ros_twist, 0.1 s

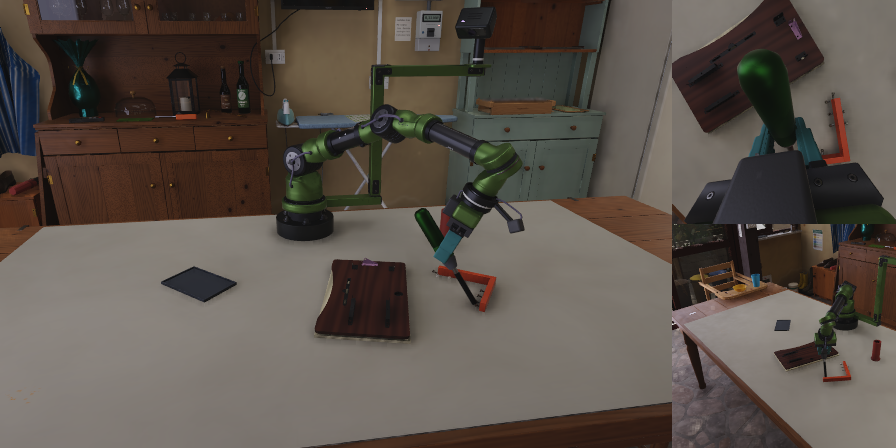R 438 258 111, -23 -33 -92, -81 58 -1, 32. Camera 1257 -93 507, -92 14 -36, 15 99 0

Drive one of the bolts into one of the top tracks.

twist: {linear: {x: -0.007, y: -0.012, z: 0.020}, angular: {x: 0.05, y: -0.01, z: -0.04}}
gripper: {position: 0.022}
